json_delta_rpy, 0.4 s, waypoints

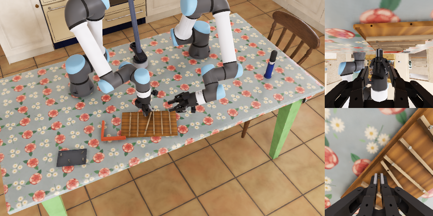R 450 -153 802, 1 1 -100, 95 32 1, 5. L 512 -17 853, -39 -84 -37, 90 -43 1, 48. Camera 1603 -565 2151, -62 28 -73, 42 91 -1

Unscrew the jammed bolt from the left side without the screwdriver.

{"right": {"position": {"x": 1.0, "y": -0.1, "z": -3.1}, "rotation": {"roll": -0.1, "pitch": -0.3, "yaw": 0.1}, "grip": 0.00}, "left": {"position": {"x": -0.1, "y": -0.2, "z": 0.0}, "rotation": {"roll": 0.0, "pitch": 0.0, "yaw": -0.1}}}
